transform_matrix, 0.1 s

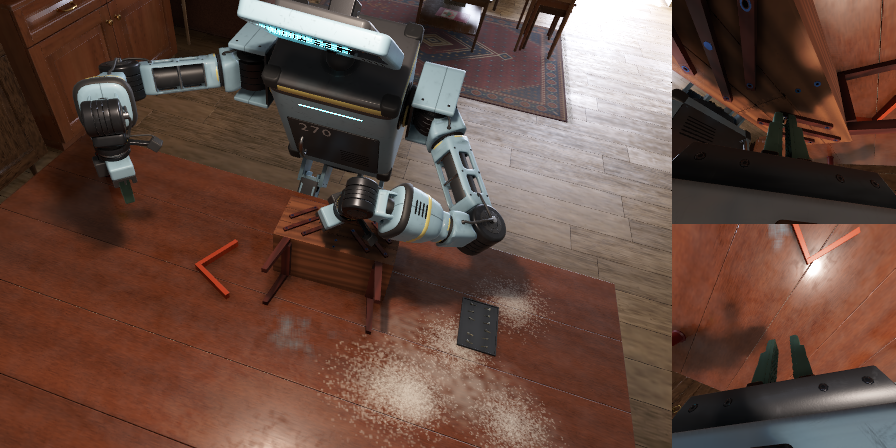R 524 -366 236, 0 0 -100, 67 74 -1, 18. L 372 81 171, -37 -35 -86, 73 -68 -4, 6. Base. Camera 1159 258 1019, -67 -14 -73, -30 95 9
right matrix: -0.739 0.673 -0.003 0.524 0.673 0.739 -0.005 -0.366 -0.001 -0.006 -1.000 0.236; gripper: 0.018
left matrix: 0.572 0.734 -0.366 0.372 0.646 -0.678 -0.350 0.081 -0.505 -0.036 -0.862 0.171; gripper: 0.006
base: 0.000 0.000 0.000

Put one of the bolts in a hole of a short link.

left matrix: 0.572 0.734 -0.366 0.373 0.646 -0.678 -0.351 0.082 -0.505 -0.036 -0.862 0.169; gripper: 0.000
